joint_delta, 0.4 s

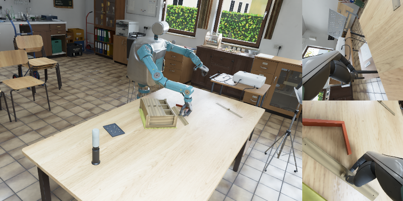R joints 57 32 -29 45 46 -84 -40, 539 -426 21, -43 -30 -85, 69 49 -53, 5, tips 16 33 124, 16 61 125, 6 44 74. L joints 81 39 -83 105 29 -106 63, 544 279 181, -8 50 -86, -97 -25 -6, 0, tips 15 -42 123, 17 -50 124, 7 -45 63. Torso joints 289. Base. Camera 887 -2039 841, -33 85 -40, 91 40 10

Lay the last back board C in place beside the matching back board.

R518489496484494498500506t500496500i500504500m500500500 L500500500500500500500501t501494498i501506497m500500500 B500500500
